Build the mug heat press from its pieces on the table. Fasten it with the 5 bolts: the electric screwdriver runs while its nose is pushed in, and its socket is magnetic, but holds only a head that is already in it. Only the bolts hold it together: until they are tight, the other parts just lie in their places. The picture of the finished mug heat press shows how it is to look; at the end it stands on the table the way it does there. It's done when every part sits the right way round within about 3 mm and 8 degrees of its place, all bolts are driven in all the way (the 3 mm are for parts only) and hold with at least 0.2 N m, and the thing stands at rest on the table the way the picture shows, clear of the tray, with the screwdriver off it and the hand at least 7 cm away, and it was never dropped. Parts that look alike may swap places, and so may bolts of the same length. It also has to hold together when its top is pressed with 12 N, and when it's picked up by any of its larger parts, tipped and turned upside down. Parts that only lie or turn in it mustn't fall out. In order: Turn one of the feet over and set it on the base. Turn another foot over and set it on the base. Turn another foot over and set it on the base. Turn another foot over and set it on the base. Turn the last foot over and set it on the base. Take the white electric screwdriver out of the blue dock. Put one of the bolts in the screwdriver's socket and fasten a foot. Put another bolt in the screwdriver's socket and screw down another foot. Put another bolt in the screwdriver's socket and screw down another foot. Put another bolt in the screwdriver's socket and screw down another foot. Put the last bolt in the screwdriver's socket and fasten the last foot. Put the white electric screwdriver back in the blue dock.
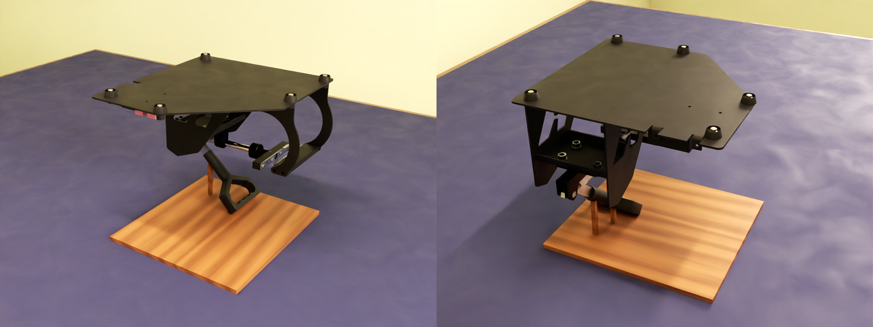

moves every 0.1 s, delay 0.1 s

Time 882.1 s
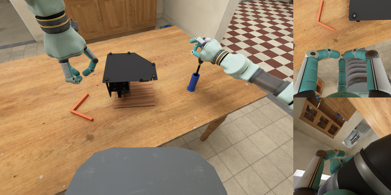C551 R550583404441500581420514442002t500500636i496497582m514484579e621576296 L449573331500600500583500556013t500514633i513492633m487493632e396498287

R501533498i513521441m463518441
R501533497i512521440m466518439
R501530497i513521441m465518442
R500523498i512521440m465519442
R500516499i513521441m465518442
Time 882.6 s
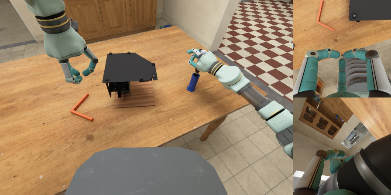C551 R550596403441501581420514442002t500500636i496497582m514484579e614597291 L449573331500600500583500556013t500514633i513492633m487493632e396498287

R500508499i512521440m466518439
R500503499i513521441m463519442
Ri512521440m466518439
Ri513521441m465518442
Ri512521440m464518441
Ri513521441m465518442
Ri512521440m466518439
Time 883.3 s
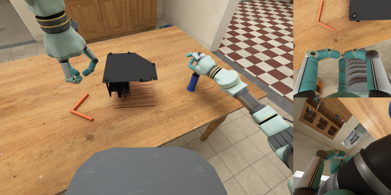C551 R550600404441500581420514442002t500500636i496497582m514484579e610602290 L449573331500600500583500556013t500514633i513492633m487493632e396498287

Ri513521441m465518442
Ri512521440m465519441
Ri513521441m465518442
Ri512521440m466518439
R500499499i513521441m463518441
R500500499i512521440m466518439
R500502499i513521441m465518442
R499502499i512521440m465519442
R499503498i513521441m465518442
R499502498i512521440m466518439
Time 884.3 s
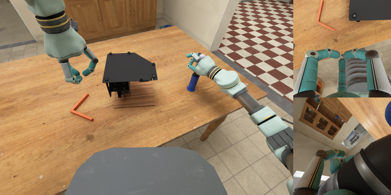C551 R550601404441500581420515442002t500500636i496497582m514484579e610603290 L449573331500600500583500556013t500514633i513492633m487493632e396498287

R500503499i513521441m463519442
R499502499i512521440m466518439
R499498499i513521441m465518442
Ri512521440m464518441
Ri513521441m465518442
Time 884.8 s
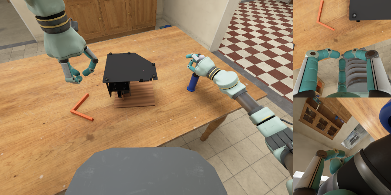C551 R550602404441501581420515442002t500500636i496497582m514484579e609604290 L449573331500600500583500556013t500514633i513492633m487493632e396498287

Ri512521440m466518439
Ri513521441m465518442
Ri512521440m465519441
Ri513521441m465518442
Ri512521440m466518439
Ri513521441m463518441
Ri512521440m466518439
R500497499i513521441m465518442
R500496499i512521440m465519442
R500495499i513521441m465518442
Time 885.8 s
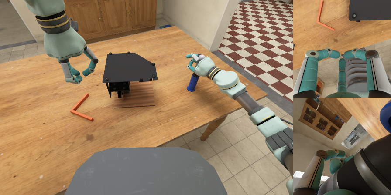C551 R550602404441501581420514442002t500500636i496497582m514484579e609604290 L449573331500600500583500556013t500514633i513492633m487493632e396498287

R499495501i512521440m466518439
R500496503i513521441m463519442
Ri512521440m466518439
Ri513521441m465518442
Ri512521440m464518441
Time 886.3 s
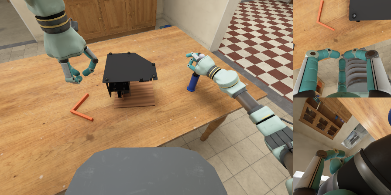C551 R550601405441500581420514442002t500500636i496497582m514484579e609604290 L449573331500600500583500556013t500514633i513492633m487493632e396498287

Ri513521441m465518442
Ri512521440m466518439
Ri513521441m465518442
Ri512521440m465519441
Ri513521441m465518442
Ri512521440m466518439
Ri513521441m463518441
Ri512521440m466518439
R500501499i513521441m465518442
R500503499i512521440m465519442
R500504499i513521441m465518442
R500503498i512521440m466518439
R500501499i513521441m463519442
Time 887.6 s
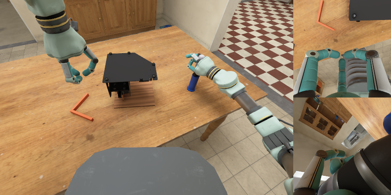C551 R550603405441500581420515442002t500500636i496497582m514484579e608605290 L449573331500600500583500556013t500514633i513492633m487493632e396498287

R500501499i512521440m466518439
R499501499i513521441m465518442
R499502499i512521440m464518441
R499502499i513521441m465518442
R499503499i512521440m466518439
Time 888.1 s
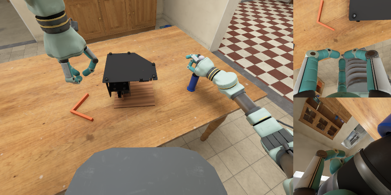C551 R550604405441500581420515442002t500500636i496497582m514484579e607606290 L449573331500600500583500556013t500514633i513492633m487493632e396498287

R498503499i513521441m465518442
R498503499i512521440m465519441
R499497499i513521441m465518442
Ri512521440m466518439
Ri513521441m463518441
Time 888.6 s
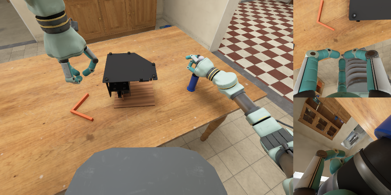C551 R551605405441501581420515441002t500500636i496497582m514484579e607606290 L449573331500600500583500556013t500514633i513492633m487493632e396498287

R499497498i512521440m466518439
Ri513521441m465518442
Ri512521440m465519442
Ri513521441m465518442
Ri512521440m466518439
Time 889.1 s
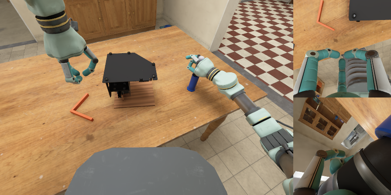C551 R550604405441501581420515442002t500500636i496497582m514484579e606606290 L449573331500600500583500556013t500514633i513492633m487493632e395498287

Ri513521441m463519442
Rt500501500i501503442m491516444
Rt500496502i494498449m498511451
Rt500473514i478488475m511502477
Rt500450516i482488525m507501528
Rt500433508i520509564m468521566
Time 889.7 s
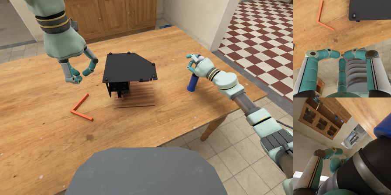C551 R551605405441501581420515442016t500485645i493498583m517481583e606606290 L449573331500600500583500556013t500514633i513492633m487493632e395498287

Rt500450500i578546562m417556559
R499499500t500468496i587549549m429553530
Rt500484496i571542509m447535501
Rt500492497m475518493
Ri510505496
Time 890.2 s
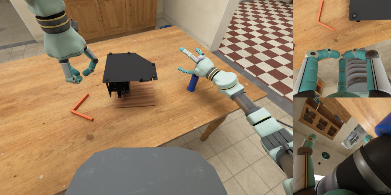C551 R550604405441501581420515442136t500420648i566538649m438534650e607606290 L449573331500600500583500556013t500514633i513492633m487493632e396498287

hold
Rm498502499
hold
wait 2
R499498498
R500498496
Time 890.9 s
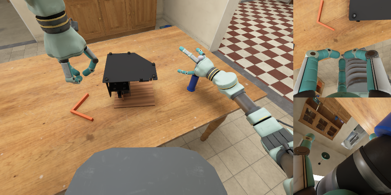C551 R551604405441501581420515442142t500418646i571541647m429541647e607606290 L449573331500600500583500556013t500514633i513492633m487493632e396498287

R502498494
R505498491
R507498489
R509498486
R511497483
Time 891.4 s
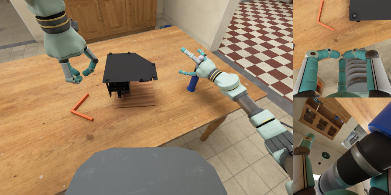C551 R552604402441501581420515442142t500418647i571541647m429541647e609606288 L449573331500600500583500556013t500514633i513492633m487493632e396498287

R513496479
R517496474
R519496470
R522496467
R523495466
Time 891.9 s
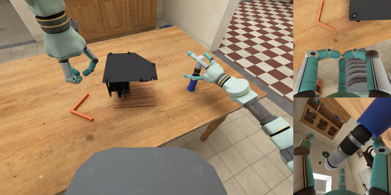C551 R559604393441501581420514442142t500418647i571541647m429541647e616605280 L449573331500600500583500556013t500514633i513492633m487493632e396498287

R524495466
R522494468
R517494474
R511494481
R506495489
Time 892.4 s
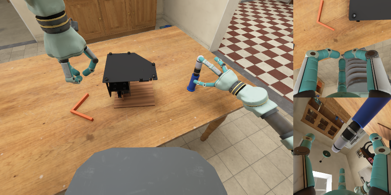C551 R568602381441501581420515442142t500418647i571541647m429541647e624604267 L449573331500600500583500556013t500514633i513492633m487493632e395498287

R502497494
hold
hold
hold
hold
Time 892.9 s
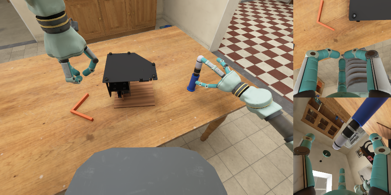C551 R569602379441501581420515442142t500418647i571541647m429541647e626603265 L449573331500600500583500556013t500514633i513492633m487493632e396498287

hold
hold
hold
hold
hold
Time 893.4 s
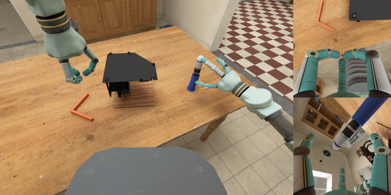C551 R569602379441501581420514442142t500418647i571541647m429541647e626603265 L449573331500600500583500556013t500514633i513492633m487493632e396498287

done
